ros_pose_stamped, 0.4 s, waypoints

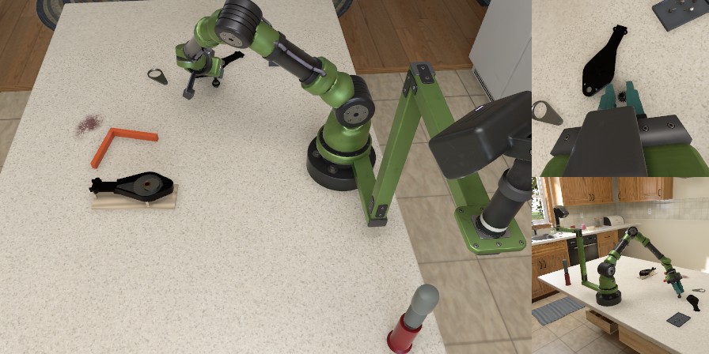R 311 -347 48, -24 -64 -73, -94 35 0, 22. Camera 249 765 891, -5 -64 -77, -100 8 0
pose: {position: {x: 0.3106, y: -0.3470, z: 0.0481}, orientation: {x: 0.529, y: -0.765, z: 0.206, w: 0.303}}
gripper: {position: 0.0221}

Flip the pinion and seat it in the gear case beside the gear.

pose: {position: {x: 0.3106, y: -0.3469, z: 0.0483}, orientation: {x: 0.528, y: -0.766, z: 0.209, w: 0.299}}
gripper: {position: 0.0181}
